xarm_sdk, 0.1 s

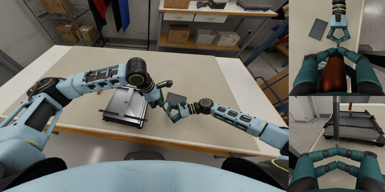R 373 -132 78, 0 91 -42, 100 0 -1, 0, tips 19 -4 108, 19 5 108, -19 5 109, -19 -5 109. L 374 -73 223, 5 -44 -90, -100 -2 -5, 4, tips 21 10 128, 19 -10 129, -19 -2 129, -19 8 130. Base. Head 0 55. Camera 126 -2 628, 57 0 -82, 0 -100 0
right.set_servo_cartesian([373.5, -131.7, 78.3, -179.3, -65.0, 89.2])
right.set_gripper_position(0)
right.move_thumb(18.6, -3.8, 108.0)
right.move_index(18.6, 4.8, 108.2)
right.move_middle(-18.6, 5.5, 109.4)
right.move_ring(-18.6, -5.0, 109.4)
left.set_servo_cartesian([373.8, -73.4, 223.3, -176.8, -26.0, -90.1])
left.set_gripper_position(29)
left.move_thumb(21.4, 9.7, 127.9)
left.move_index(18.6, -10.3, 129.2)
left.move_middle(-18.6, -2.0, 128.6)
left.move_ring(-18.6, 7.7, 130.4)
base.move(0.0, 0.0, 0.0)
head.move(0.0, 55.1)

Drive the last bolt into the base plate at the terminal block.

right.set_servo_cartesian([372.4, -129.5, 82.7, -178.2, -65.4, 88.0])
right.set_gripper_position(2)
right.move_thumb(18.6, -0.8, 106.0)
right.move_index(18.6, -1.3, 104.1)
right.move_middle(-18.6, -2.6, 103.4)
right.move_ring(-18.6, 3.0, 103.4)
left.set_servo_cartesian([373.6, -73.2, 224.3, -176.8, -26.0, -90.1])
left.set_gripper_position(1)
left.move_thumb(18.6, -5.1, 119.7)
left.move_index(18.6, 16.0, 112.3)
left.move_middle(-18.6, 23.9, 109.4)
left.move_ring(-18.6, -23.5, 109.2)
base.move(0.0, 0.1, 0.0)
